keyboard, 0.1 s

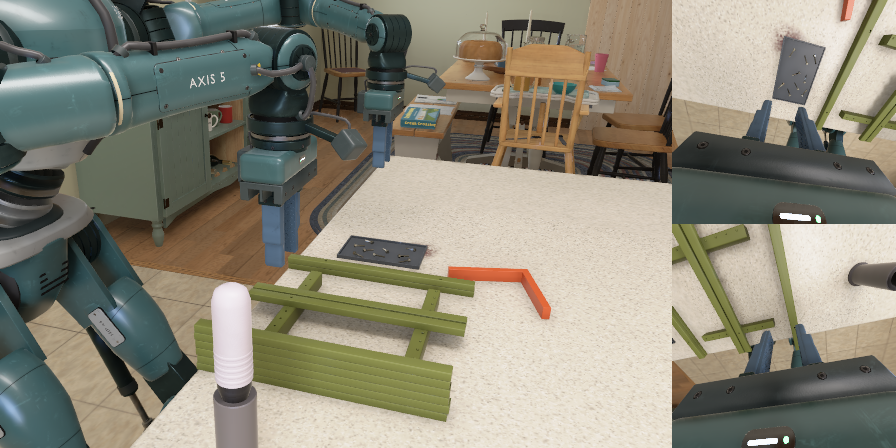R -54 280 636, 0 100 0, -29 0 -96, 33. L 87 281 1044, 0 100 0, -29 0 -96, 34. Base. Camera 452, 1 36 93, 100 -2 0

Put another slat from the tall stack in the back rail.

R> a2 f21 s3 x2
